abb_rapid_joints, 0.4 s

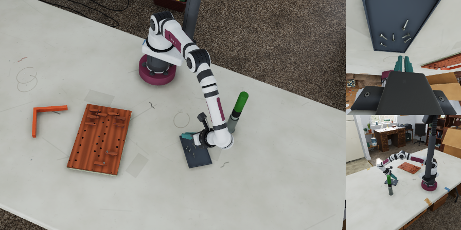R joints -46 69 56 -48 115 -37, 295 248 44, -32 -57 -76, 76 -63 15, 6. Camera 1062 356 1255, -56 -13 -82, -37 92 11
MoveAbsJ [-46.1,69.5,56.3,-47.9,115.3,-36.7], vmax, fine, tool0;
g_MoveTo 6.1;

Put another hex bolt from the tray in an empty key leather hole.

MoveAbsJ [-38.9,62.6,68.1,-44.3,106.9,-7.5], vmax, fine, tool0;
g_MoveTo 0.0;
